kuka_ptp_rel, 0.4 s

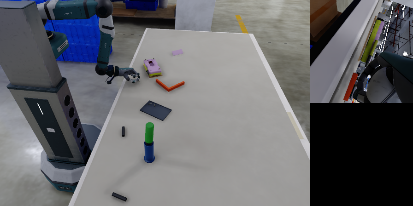R joints 75 79 118 -92 -71, 161 -484 785, -36 -84 -39, 90 -43 10, 0, tips 17 37 106, 19 52 108, 7 45 65. Torso joints 710. Base. Camera -901 -732 1551, 74 10 -66, 14 -99 0

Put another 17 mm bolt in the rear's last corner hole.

PTP_REL {A1 0.67, A2 -6.46, A3 3.26, A4 9.84, A5 13.79}
SET_middle({middle_x 0.0, middle_y -0.2, middle_z 1.6})
